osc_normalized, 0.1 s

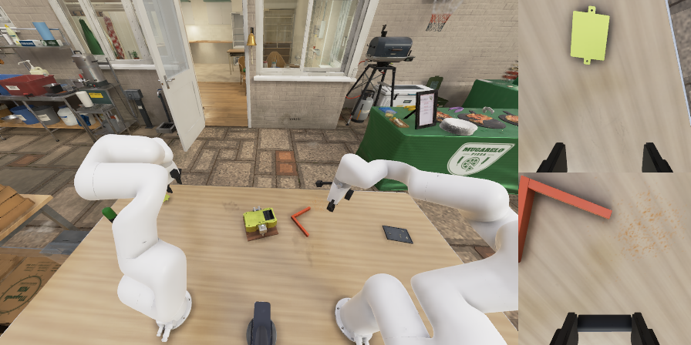R 477 -333 140, 0 -1 -100, 80 -60 1, 47. L 566 503 138, 0 0 -100, 95 -33 0, 66. Camera -76 4 816, 75 4 -66, 5 -100 0

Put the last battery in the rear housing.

[0.013, 0.136, 0.009, 0.005, 0.005, 0.114, 0.15, 0.017, 0.135, -0.029, -0.001, 0.001, -0.044, -0.48]
